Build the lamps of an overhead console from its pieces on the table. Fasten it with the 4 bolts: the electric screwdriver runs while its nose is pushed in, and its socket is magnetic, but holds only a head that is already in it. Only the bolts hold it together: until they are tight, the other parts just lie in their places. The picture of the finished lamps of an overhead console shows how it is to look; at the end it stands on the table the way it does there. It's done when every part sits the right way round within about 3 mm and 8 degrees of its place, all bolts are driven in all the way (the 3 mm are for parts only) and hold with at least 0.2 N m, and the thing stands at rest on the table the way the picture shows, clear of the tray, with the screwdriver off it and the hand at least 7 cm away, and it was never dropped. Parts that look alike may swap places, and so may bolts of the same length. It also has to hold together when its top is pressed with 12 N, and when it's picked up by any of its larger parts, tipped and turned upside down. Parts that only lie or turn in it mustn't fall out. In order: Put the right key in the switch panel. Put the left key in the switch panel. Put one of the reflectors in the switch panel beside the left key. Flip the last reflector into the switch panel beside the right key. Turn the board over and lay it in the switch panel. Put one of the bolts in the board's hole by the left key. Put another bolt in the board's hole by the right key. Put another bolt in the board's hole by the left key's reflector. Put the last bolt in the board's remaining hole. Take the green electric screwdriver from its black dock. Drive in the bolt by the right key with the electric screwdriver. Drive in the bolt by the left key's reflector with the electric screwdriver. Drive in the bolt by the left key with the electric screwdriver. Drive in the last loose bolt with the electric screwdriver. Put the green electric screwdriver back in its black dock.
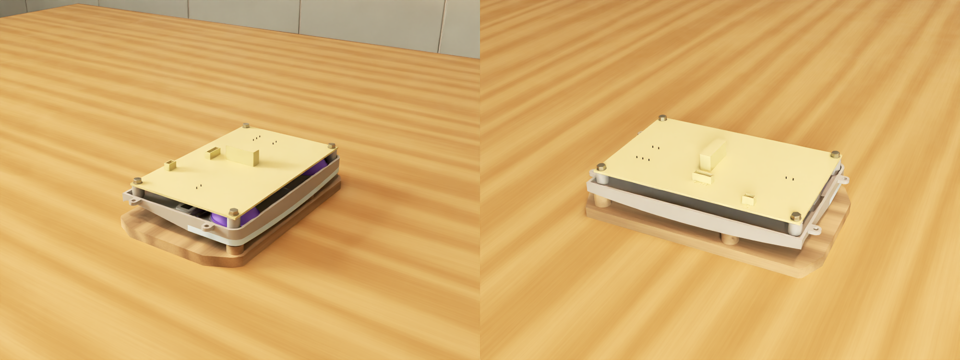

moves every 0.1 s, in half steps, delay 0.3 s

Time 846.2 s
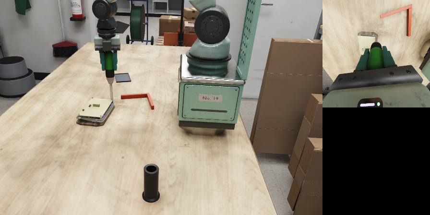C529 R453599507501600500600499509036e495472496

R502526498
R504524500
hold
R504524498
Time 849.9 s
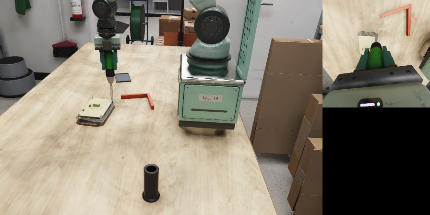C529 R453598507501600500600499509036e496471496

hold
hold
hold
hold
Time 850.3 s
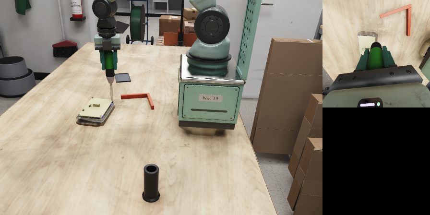C529 R453598507501600500600499509036e496471496

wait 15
R498496500500500498500
R492498501501500494500
R482500504499500486500
R467504505496500476500
R457506504495500469500
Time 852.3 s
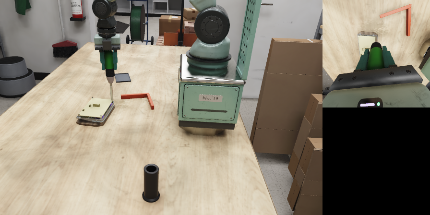C529 R453598507501600500600499509036e496471496

R453510504495500465500
R453512504495500467500
R455514506493500467500
R461510505494502473500
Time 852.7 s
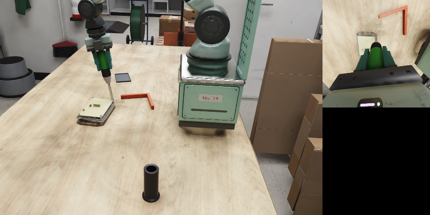C529 R447599508519598498598481509036e487478497

R474500504496502480500
R484488501497500488500
R492472499
R496464500501500506500
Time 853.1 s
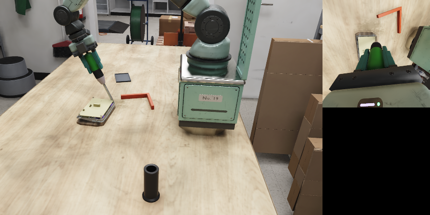C529 R439601509542590494590459510036e473494499

R494462501503500516500
R492468503504500524500
R492476503505500531500
R490478503505500537500
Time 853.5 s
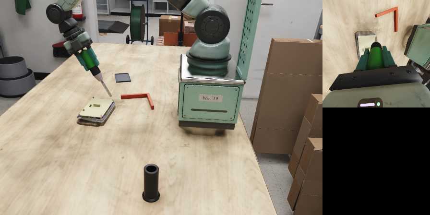C529 R436597509545589493589455511036e473495499

R488478501505500539500
R488480501505500537500
R490486501505500531500
R492492503504500522500
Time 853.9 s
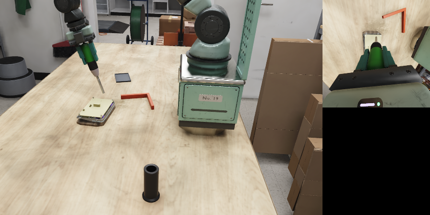C529 R435592510525597496596475509036e481484498

R496498502501500512500e511490491
R498502502
hold
hold
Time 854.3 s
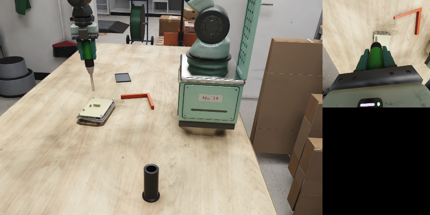C529 R432589510503600500600497509036e490476497

hold
hold
hold
hold
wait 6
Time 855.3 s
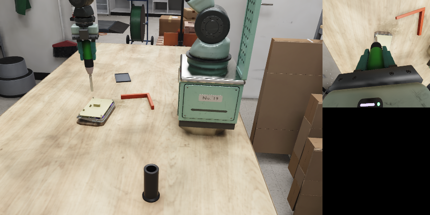C529 R432590511501600500600499509036e490476496

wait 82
R500500500
R502504500
R504514500
R504520502502502500500
R504522502
R502518502
R502512500
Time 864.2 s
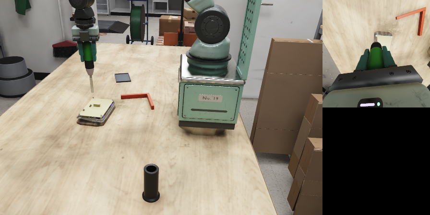C529 R433592511501600500600499509036e489476496

R500508500
hold
R500500502
hold
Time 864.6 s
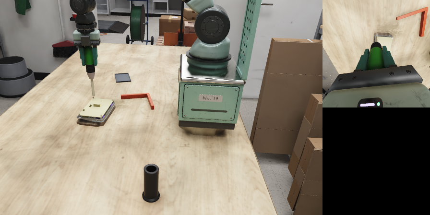C529 R433596511501600501600499508036e487478497

hold
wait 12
R502498500498498502500
hold
R500500500
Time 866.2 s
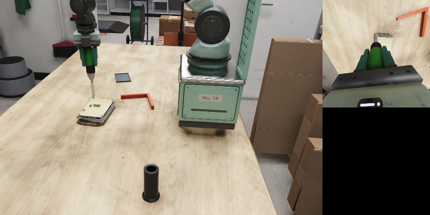C529 R433596511501600501600499508036e487478497

R498504498
R498506498
R498504498
R500498500
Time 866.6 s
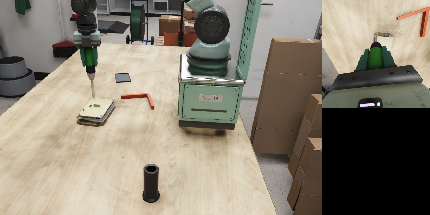C529 R433597511500600500600500509036e487478498

hold
hold
hold
hold
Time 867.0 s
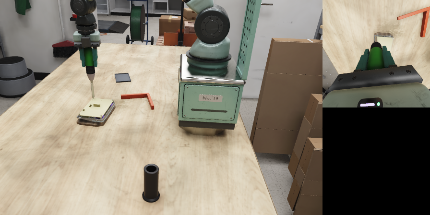C529 R433597511500600500600500509036e487479497

hold
hold
hold
hold
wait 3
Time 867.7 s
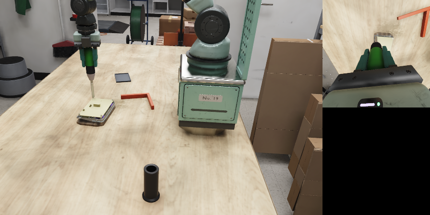C529 R433597511500600500600500509036e487479498

hold
hold
hold
hold
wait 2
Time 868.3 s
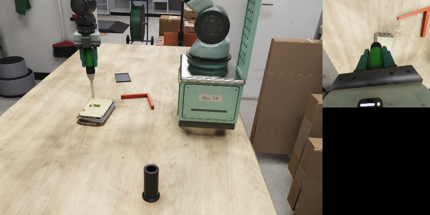C529 R433597511500600500600500509036e487479498

hold
hold
hold
hold
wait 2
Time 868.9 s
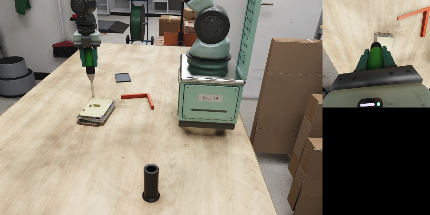C529 R433597511500600500600500509036e487479498

R500500500
R500504500
R500508500
R500512500
R500514500
R502514500
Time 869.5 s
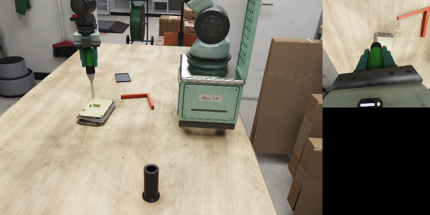C529 R433597511500600500600500509036e487479498

R500514500
R502516502
R502518502
R502522500
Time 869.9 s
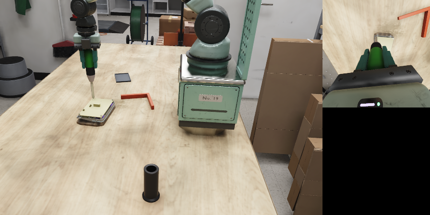C529 R433598511500600500600500509036e486479498

R502522500
R504522500
hold
R504524500
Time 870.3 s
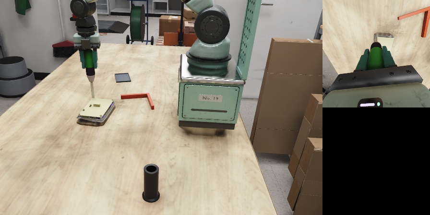C529 R433599511501600499600499509036e486480498

hold
hold
hold
hold
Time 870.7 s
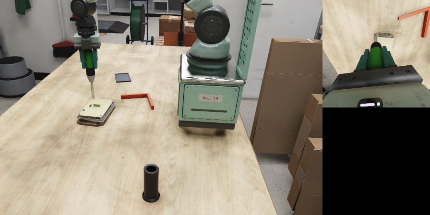C529 R433599511500600499600500509036e486480498

hold
hold
R504524500
hold
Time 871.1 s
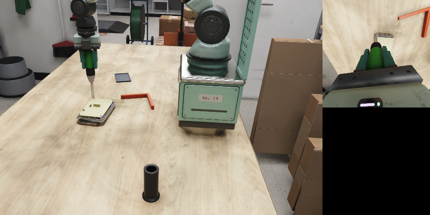C529 R433599511500600499600500509036e486480498

hold
hold
hold
hold
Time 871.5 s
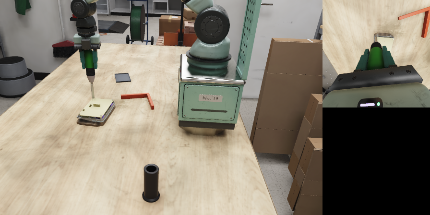C529 R433599511500600499600500509036e485480498

hold
hold
hold
hold
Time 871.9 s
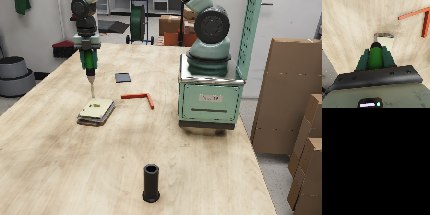C529 R433599511500600499600500509036e485480498

hold
hold
hold
hold
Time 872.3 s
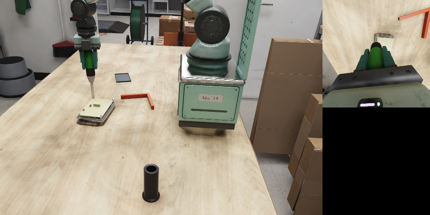C529 R433599511500600500600500510036e485480498

hold
hold
hold
hold
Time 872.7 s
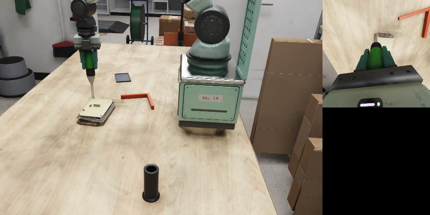C529 R433599511500600499600500509036e485480498

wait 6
R504516500
R504506500
R504498500
R504492500
R504492500
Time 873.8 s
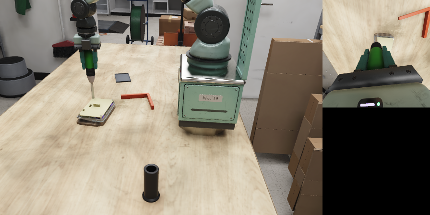C529 R433599511500600499600500509036e485480498

hold
R500494500
hold
hold
